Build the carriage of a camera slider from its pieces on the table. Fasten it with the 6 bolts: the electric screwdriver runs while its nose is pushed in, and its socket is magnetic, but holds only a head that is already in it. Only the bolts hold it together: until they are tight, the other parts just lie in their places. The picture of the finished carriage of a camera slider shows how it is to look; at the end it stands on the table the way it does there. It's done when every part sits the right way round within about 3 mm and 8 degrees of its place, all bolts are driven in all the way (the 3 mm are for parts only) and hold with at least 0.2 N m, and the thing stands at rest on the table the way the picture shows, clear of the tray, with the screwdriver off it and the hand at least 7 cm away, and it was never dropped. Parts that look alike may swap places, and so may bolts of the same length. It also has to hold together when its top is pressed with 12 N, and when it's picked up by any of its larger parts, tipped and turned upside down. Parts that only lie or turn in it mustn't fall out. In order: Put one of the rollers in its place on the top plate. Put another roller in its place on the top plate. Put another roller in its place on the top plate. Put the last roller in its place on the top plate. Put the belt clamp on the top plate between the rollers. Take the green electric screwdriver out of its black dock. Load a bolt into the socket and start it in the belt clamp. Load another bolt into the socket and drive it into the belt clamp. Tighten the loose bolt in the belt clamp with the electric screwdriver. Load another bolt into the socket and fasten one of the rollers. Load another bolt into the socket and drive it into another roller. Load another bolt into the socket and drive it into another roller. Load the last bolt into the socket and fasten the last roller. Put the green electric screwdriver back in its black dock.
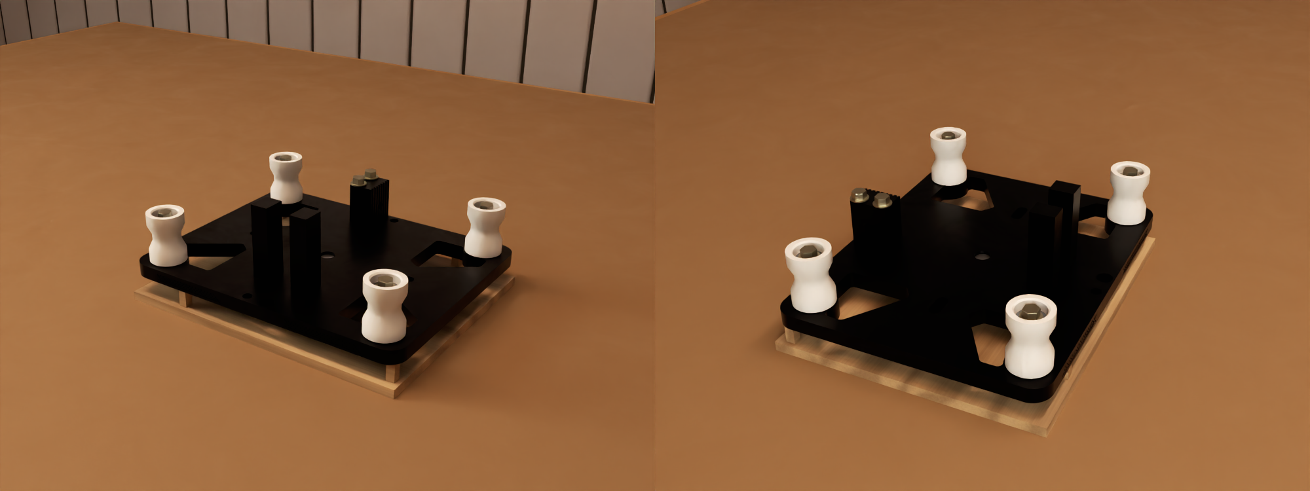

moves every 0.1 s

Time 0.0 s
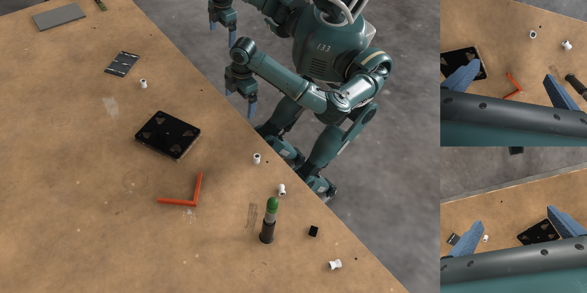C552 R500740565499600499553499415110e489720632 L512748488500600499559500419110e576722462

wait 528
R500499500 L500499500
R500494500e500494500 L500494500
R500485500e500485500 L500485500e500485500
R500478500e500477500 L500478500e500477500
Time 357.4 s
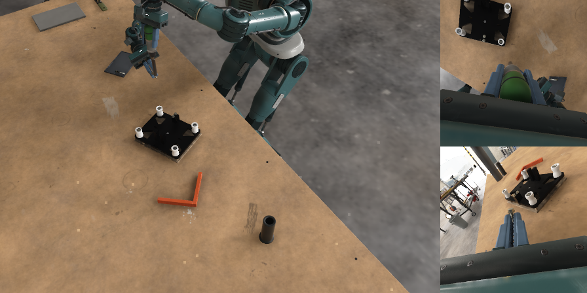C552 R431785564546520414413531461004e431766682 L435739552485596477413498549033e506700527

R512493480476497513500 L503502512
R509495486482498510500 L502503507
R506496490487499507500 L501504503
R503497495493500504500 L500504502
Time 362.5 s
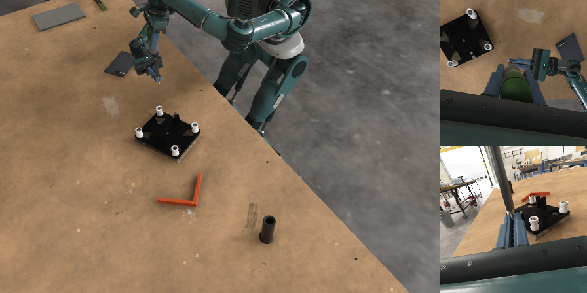C552 R436782557547501412412503453004e438776675 L434743556474596493465497594033e510706521

L499502502500534500500
L499502503500534500500
L500502503500534500500
L500500503500534500500
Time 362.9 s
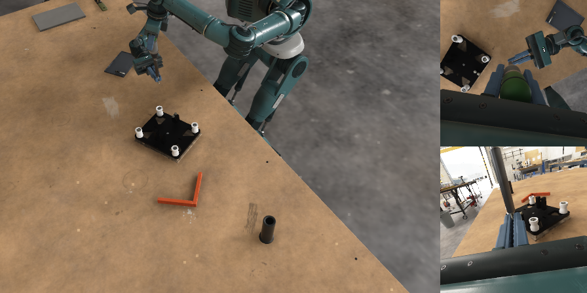C552 R436782557547501412412503453004e438776675 L433744558474596506515498599033e511709519

L500499503500533500500
L501499503500533500500
L501499502500531500500
L501500501500519500500
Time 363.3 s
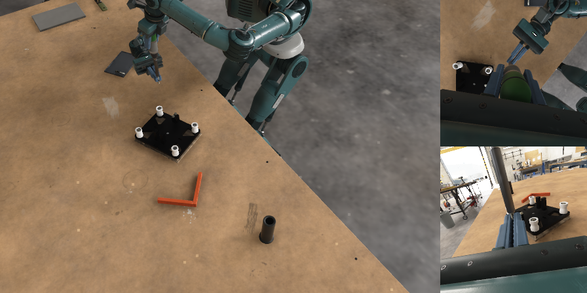C552 R436782557547500412412503453004e438776675 L434744559480596517559498581033e510712519

hold
hold
L500499500
hold
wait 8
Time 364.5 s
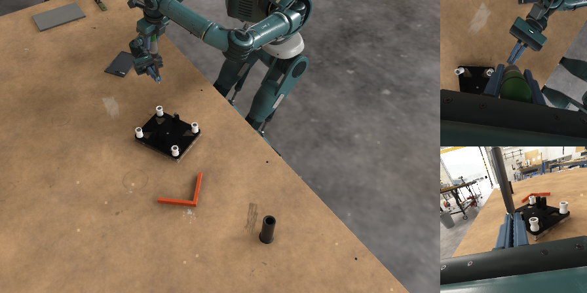C552 R436782557547500412412503453004e438776674 L434744559481596518563498578033e510712519

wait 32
R501500500500500500514
R501500500500500500509
hold
hold
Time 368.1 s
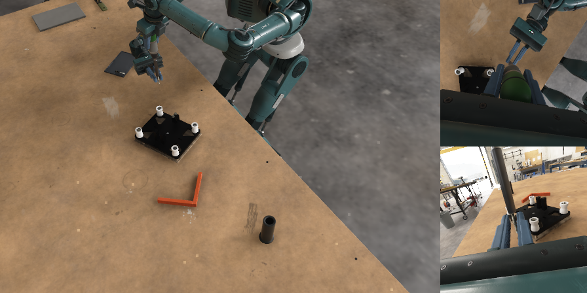C552 R436782557547500412412503453013e438776675 L434744559481596518563498578033e510712519

L500498500
hold
R499500501 L501497500
R498501503
R496501506
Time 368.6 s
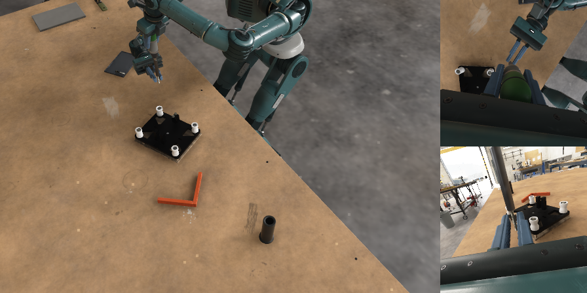C552 R435782558547500412412503453013e438776675 L434743559481596518563498578033e510712519

R493501511502500499500 L500499500
R490501515506500497500
R486503518511500494500
R484505519517501491500 L500499499
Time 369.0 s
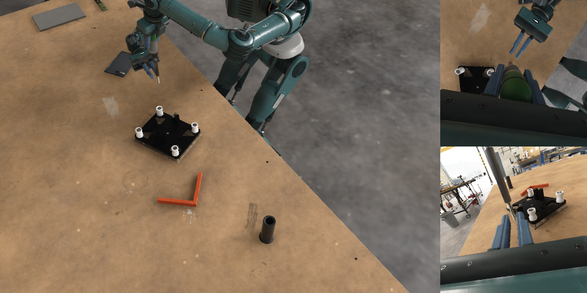C552 R430783564547508412412514454013e436773680 L434743559481596518563498578033e510712519

R481506517523503487500 L501498497
R481507515528505485500 L503498495
R482508514530507484500 L506498491
R482509513531509483500e481462504 L508499487
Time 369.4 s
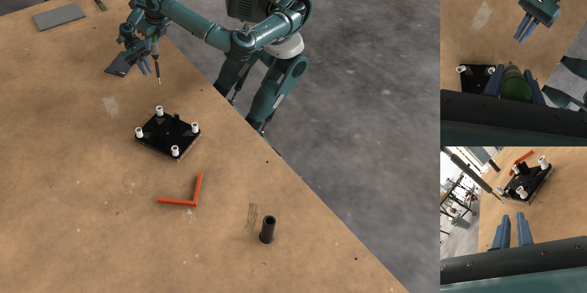C552 R422787570544533417416548474013e429760685 L435743556480596518563498578033e512712518

R482509513532512483500 L512499483
R482508515531514485500 L515498480
R483508516530516486500 L518498476
R482508516530517486500 L521500473
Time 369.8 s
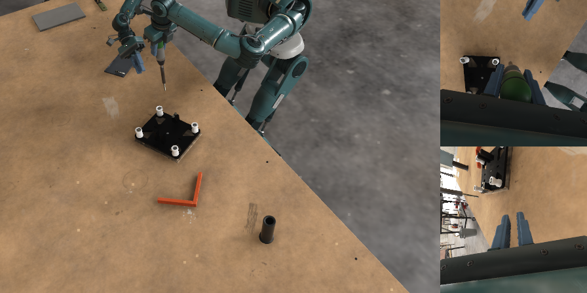C552 R414791577538559429429568519013e422745685 L442743547480596518563498578033e518713513

R481508515529519487500 L523500471
R480508514529521489500 L524500470
R479507514528523491500 L525500471e529502486
R479506514527525493500 L524501472
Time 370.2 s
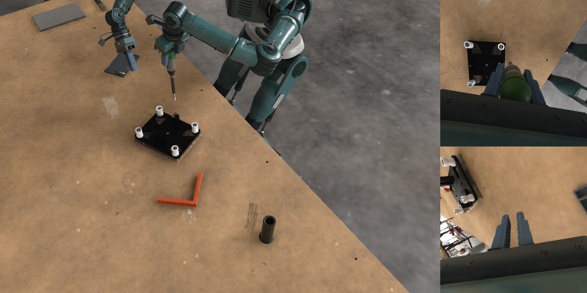C552 R406794584529580447453560565013e420733681 L452743534480596518563498578033e530715506

R479506515526526494500 L524501472501500500500
R479507516525527495500 L525501471
R480506516524528497500 L524501471
R480505516523529500500 L522503474
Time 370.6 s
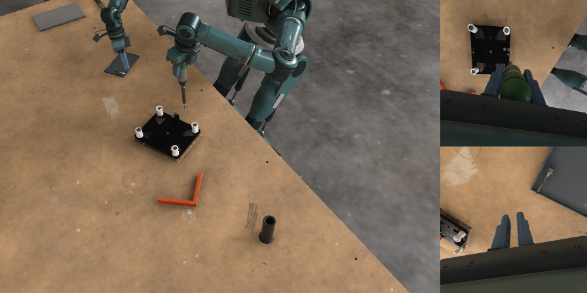C552 R397797591517594470490532594013e419724674 L463745522480596519563498578033e542717502

R480504516521530502500 L519504477
R481505516520529503500 L516505480
R483507515517526503500 L512506484
R485509512514522504500 L509508489
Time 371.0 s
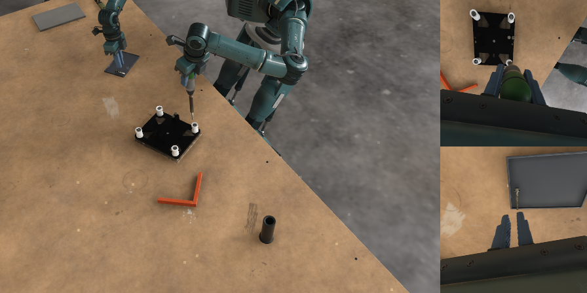C552 R390799598505600492528506596013e419719665 L469747514480596519563498578033e550719500

R489513509510516503500 L505508494
R494515505506510502500 L503507497
R498515503503505501500 L501506499
R500513501501502501500 L500504500
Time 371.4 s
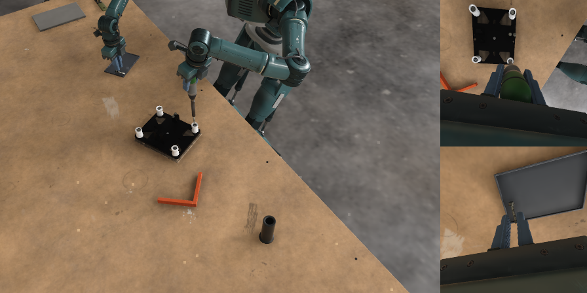C552 R387805600502600500541499591013e420721660 L470751513481596519563498578033e553721500

R500509500 L500503500
R500506499
hold
hold
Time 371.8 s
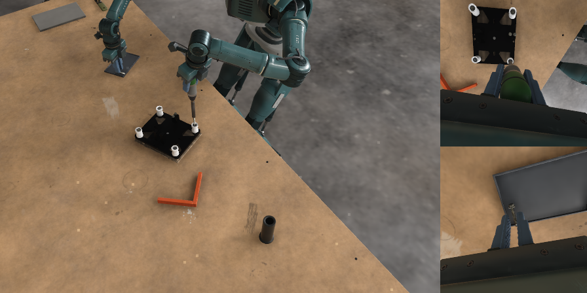C552 R387807600502600500541499591013e420723659 L470752513481596519563498578033e553721500

hold
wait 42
L500500500
L500502501
L500504501
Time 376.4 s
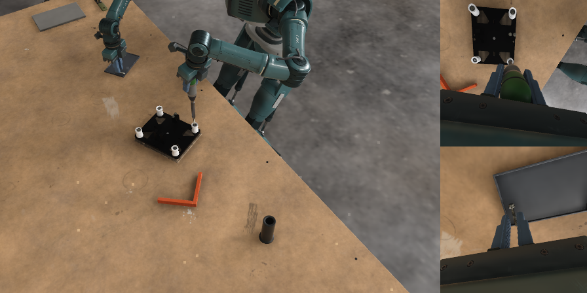C552 R387807600502600500541499591013e420723659 L470752513480596519563498578033e553721500

L501504500
L501503500
L501502500
L500502500
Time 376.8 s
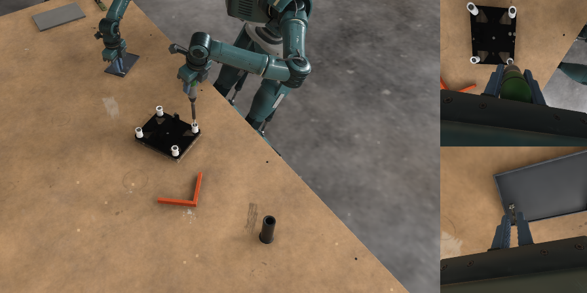C552 R387807600502600500541499591013e420723659 L470754513481596519563498578033e553722500

L500502500
L500502500
L500503500
L500504500
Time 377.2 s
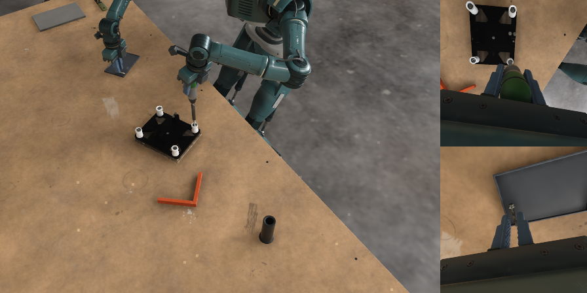C552 R387807600502600500541499591013e420723659 L470756513481596519563498578033e553723500

L501505500
L501505500
L500505500
L500505500
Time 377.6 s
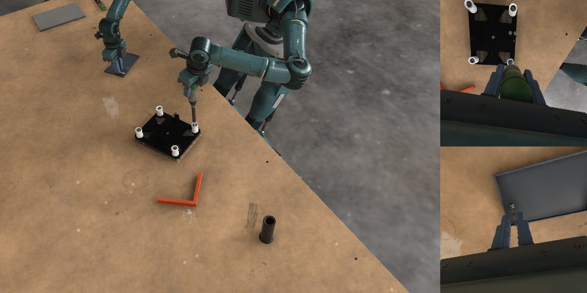C552 R387807600502600500541499591013e420723659 L470758513481596518563498578033e554724500

L500504500
L500504500
L500504500
L501504500
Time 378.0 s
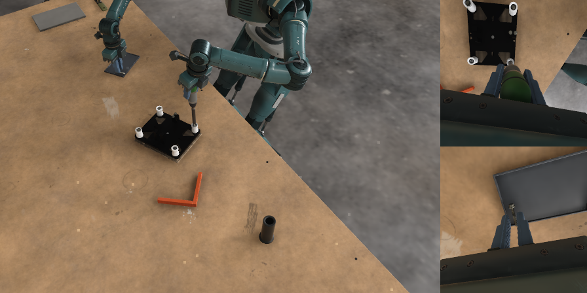C552 R387807600502600500541499591013e420723659 L470761513480596519563498578033e554725500

L501504500
L500504500
L500503500
hold
